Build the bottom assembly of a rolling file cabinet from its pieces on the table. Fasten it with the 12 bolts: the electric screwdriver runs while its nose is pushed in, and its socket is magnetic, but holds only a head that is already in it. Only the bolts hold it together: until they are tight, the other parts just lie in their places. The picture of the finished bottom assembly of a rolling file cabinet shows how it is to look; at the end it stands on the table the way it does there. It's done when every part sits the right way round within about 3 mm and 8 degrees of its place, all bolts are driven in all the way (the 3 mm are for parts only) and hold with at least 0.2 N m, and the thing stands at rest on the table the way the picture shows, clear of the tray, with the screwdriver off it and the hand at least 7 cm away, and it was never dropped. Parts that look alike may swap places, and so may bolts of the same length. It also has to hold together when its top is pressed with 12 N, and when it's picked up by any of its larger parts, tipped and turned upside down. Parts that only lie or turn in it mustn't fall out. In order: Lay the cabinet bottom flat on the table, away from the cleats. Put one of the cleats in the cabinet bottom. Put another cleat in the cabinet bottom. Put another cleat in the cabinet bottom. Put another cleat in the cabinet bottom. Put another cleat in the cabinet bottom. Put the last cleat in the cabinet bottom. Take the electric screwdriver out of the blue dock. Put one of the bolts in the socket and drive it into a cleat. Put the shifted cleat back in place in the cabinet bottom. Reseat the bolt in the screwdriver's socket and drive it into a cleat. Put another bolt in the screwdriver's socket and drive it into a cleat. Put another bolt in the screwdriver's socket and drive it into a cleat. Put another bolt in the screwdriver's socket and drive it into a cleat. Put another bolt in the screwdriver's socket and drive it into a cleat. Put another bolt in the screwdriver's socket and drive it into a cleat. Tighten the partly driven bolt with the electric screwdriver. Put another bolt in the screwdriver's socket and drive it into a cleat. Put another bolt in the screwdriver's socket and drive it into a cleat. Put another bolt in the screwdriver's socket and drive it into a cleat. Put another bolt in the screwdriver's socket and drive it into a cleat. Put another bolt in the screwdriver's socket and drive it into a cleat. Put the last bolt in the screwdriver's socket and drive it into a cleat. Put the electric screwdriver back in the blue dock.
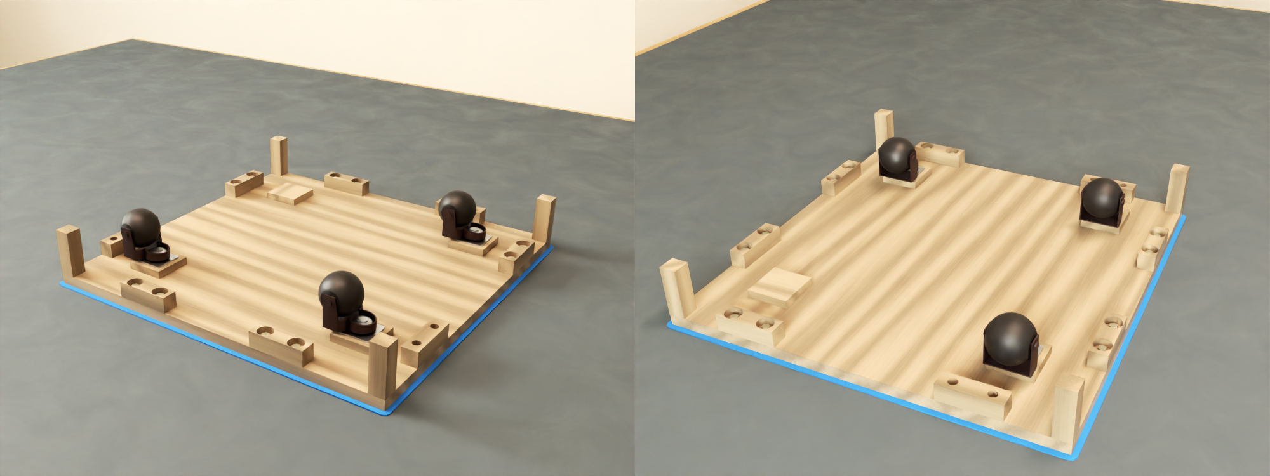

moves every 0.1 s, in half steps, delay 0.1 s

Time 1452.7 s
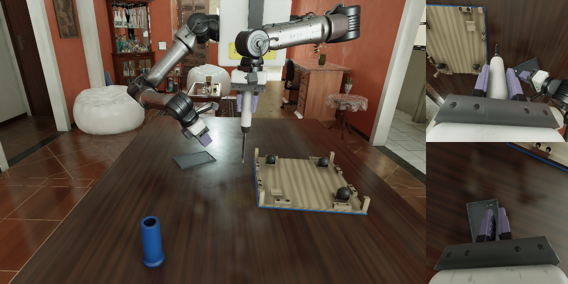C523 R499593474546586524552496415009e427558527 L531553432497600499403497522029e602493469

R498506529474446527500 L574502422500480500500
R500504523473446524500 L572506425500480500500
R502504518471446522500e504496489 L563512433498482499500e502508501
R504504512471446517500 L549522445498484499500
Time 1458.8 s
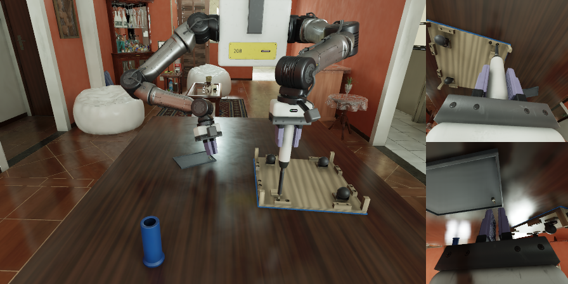C523 R502609479525589462586498551009e420551529 L553568408498600498400498500029e603504470

hold
hold
hold
hold
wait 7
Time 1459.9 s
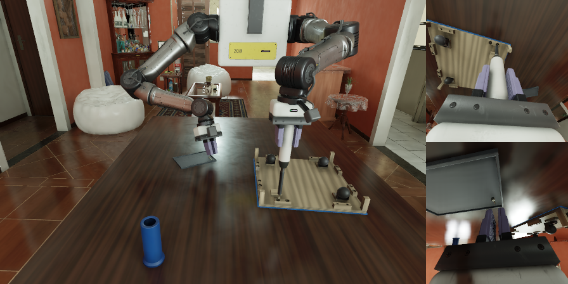C523 R502609479525589462586498551009e420551529 L553568408498600498400498500029e603504470

hold
hold
hold
hold
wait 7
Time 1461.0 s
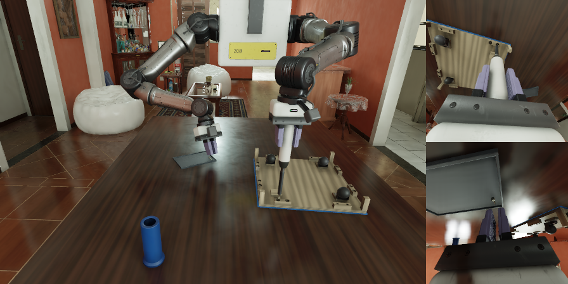C523 R502609479525589462586498551009e420551529 L553568408498600498400498500029e603504470

hold
hold
hold
hold
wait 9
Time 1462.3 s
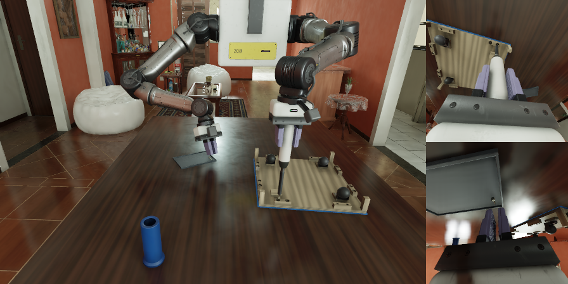C523 R502609479525589462586498551009e420551529 L553568408498600498400498500029e603504470

hold
hold
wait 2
L501500498
L498508499
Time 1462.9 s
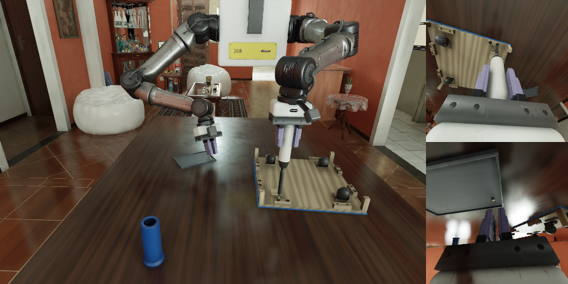C523 R502609479525589462586498551009e420551529 L553568408498600498400498500029e603504470

L498512499
hold
hold
hold
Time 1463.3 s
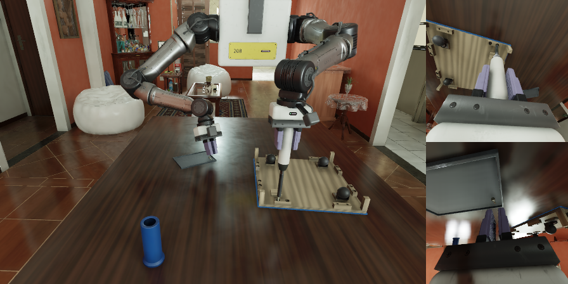C523 R502609479525589462586498551009e420551529 L553570408498600499400498500029e602506470

hold
hold
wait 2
L498500499
L496502499
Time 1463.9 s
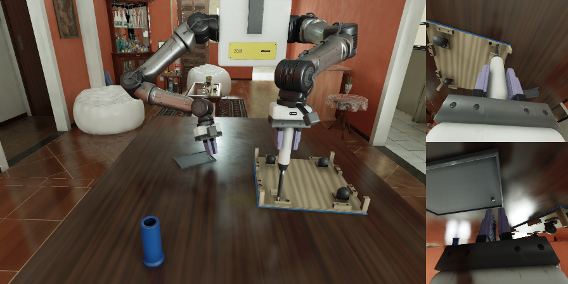C523 R502609479525589462586498551009e420551529 L553570408498600498400498500029e602506470

L496502499
L498502499
hold
L500502500
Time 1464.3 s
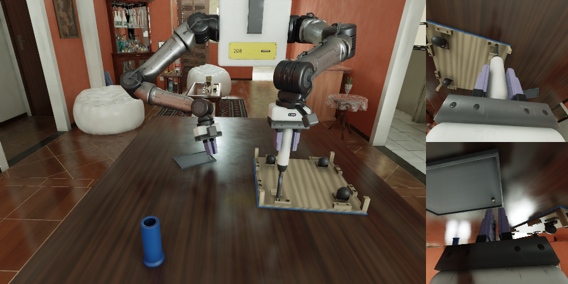C523 R502609479525589462586498551009e420551529 L552571408498600499400498500029e601506470

L498502499
L498502499
L499502497
hold
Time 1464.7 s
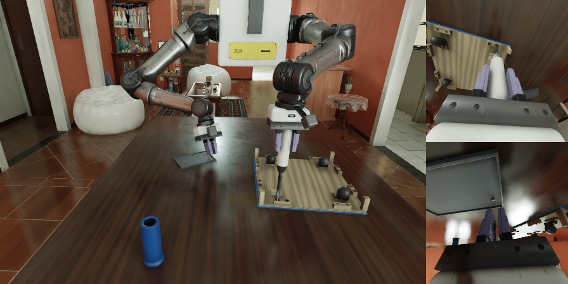C523 R502609479525589462586498551009e420551529 L552571408498600499400498500029e601507470

hold
hold
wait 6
L500502500
L500504500
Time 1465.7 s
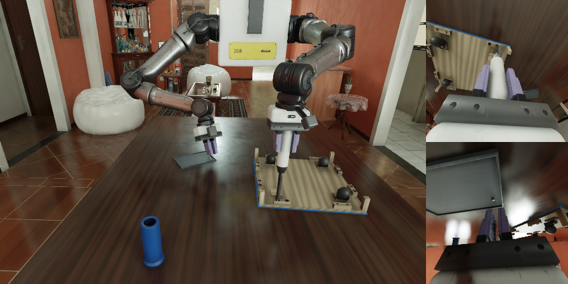C523 R502609479525589462586498551009e420551529 L552572407498600499400498500029e601507470

L500504500
L500502500
L500504500
L501504503
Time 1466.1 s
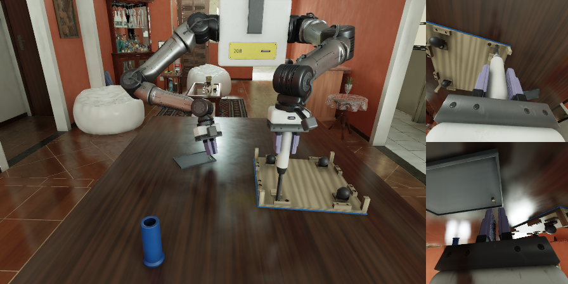C523 R502609479525589462586498551009e420551529 L552573407498600498400498500029e601507470

hold
hold
hold
hold
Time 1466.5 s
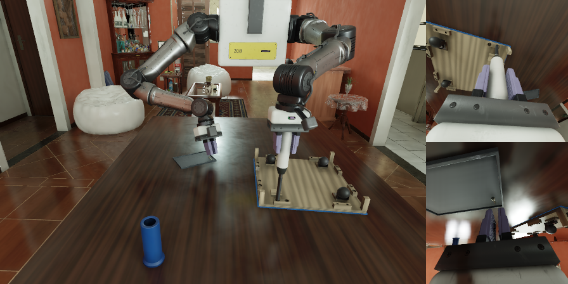C523 R502609479525589462586498551009e420551529 L552573408497600498400497500029e601507470

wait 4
L501504503
hold
hold
L501502503
hold
hold
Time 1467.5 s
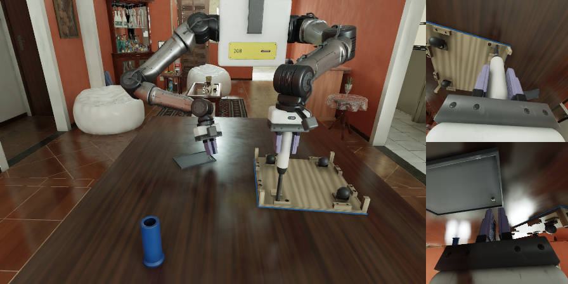C523 R502609479525589462586498551009e420551529 L552573408497600498400497500029e602507470

hold
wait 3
L501502503
hold
hold
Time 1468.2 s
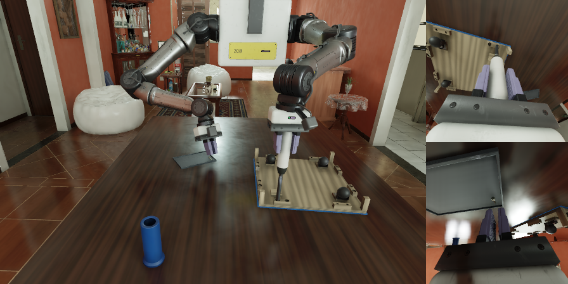C523 R502609479525589462586498551009e420551529 L552573408497600498400497500029e602507470

L502502501
hold
hold
hold
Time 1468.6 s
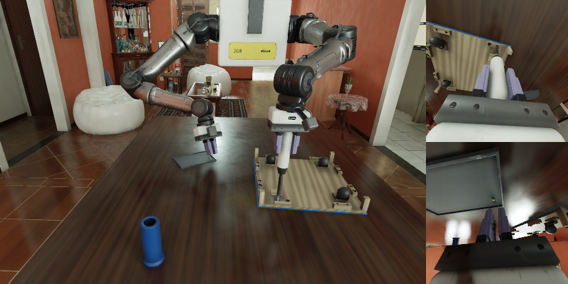C523 R502609479525589462586498551009e420551529 L553573408497600498400497500029e602507470

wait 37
L500504500
L498506499
L498510499
L500512500
L502512501
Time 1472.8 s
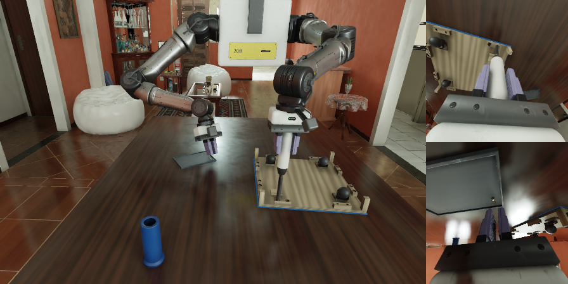C523 R502609479525589462586498551009e420551529 L552573408498600499400498500029e601508470

hold
hold
L501510503
hold
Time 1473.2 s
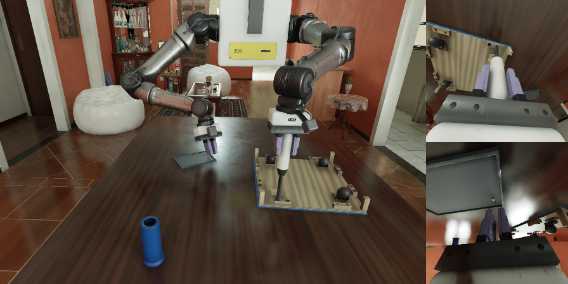C523 R502609479525589462586498551009e420551529 L552574408497600499400497500029e601508470

L502508501
hold
hold
hold
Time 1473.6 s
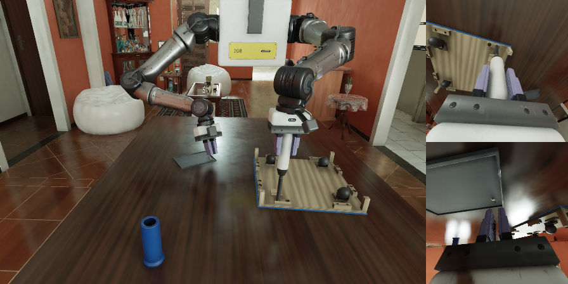C523 R502609479525589462586498551009e420551529 L553574408497600499400497500029e601508470

hold
L501508503
hold
hold
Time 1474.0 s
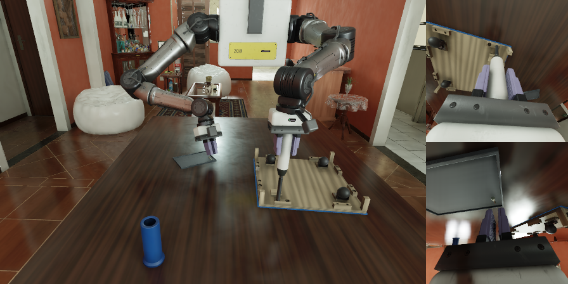C523 R502609479525589462586498551009e420551529 L552574408497600499400497500029e601508470

hold
hold
hold
hold
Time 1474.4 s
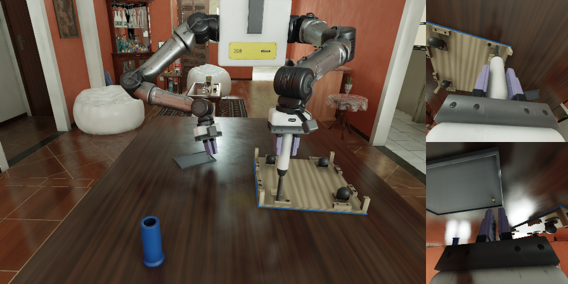C523 R502609479525589462586498551009e420551529 L553574408497600499400497500029e601508470

L499508502
hold
hold
L502508501
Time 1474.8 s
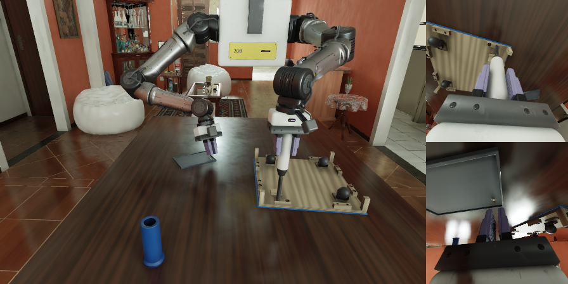C523 R502609479525589462586498551009e420551529 L552574408497600499400497500029e601508470

hold
hold
hold
hold
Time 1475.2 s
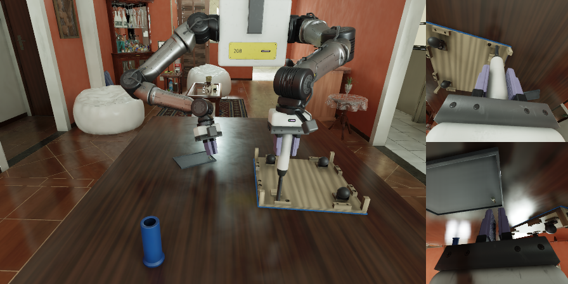C523 R502609479525589462586498551009e420551529 L552574408497600499400497500029e601509470

hold
hold
hold
hold
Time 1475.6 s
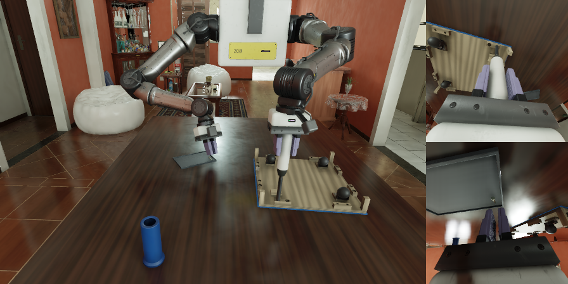C523 R502609479525589462586498551009e420551529 L552574408497600499400497500029e601509470

hold
hold
hold
hold
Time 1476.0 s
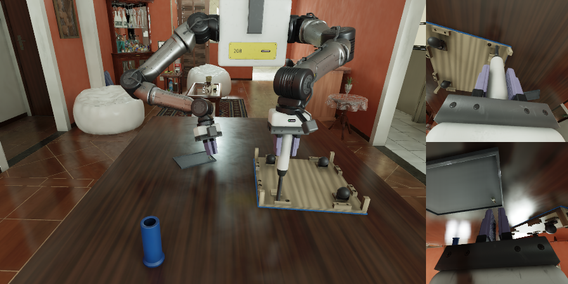C523 R502609479525589462586498551009e420551529 L552574408497600499400497500029e601509470

hold
hold
hold
hold
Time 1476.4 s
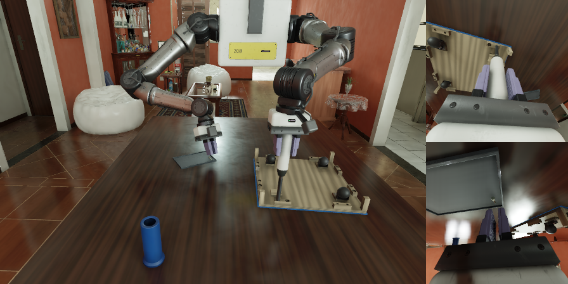C523 R502609479525589462586498551009e420551529 L552574408497600499400497500029e601509470

hold
hold
hold
hold
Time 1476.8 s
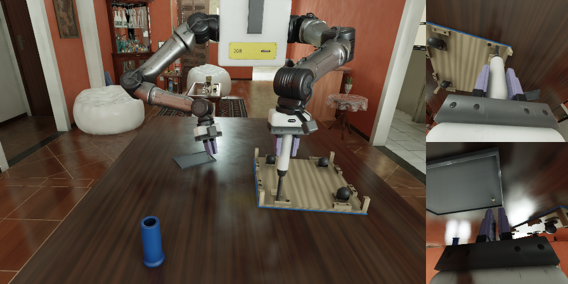C523 R502609479525589462586498551009e420551529 L552574408497600499400497500029e601509470

hold
hold
hold
hold
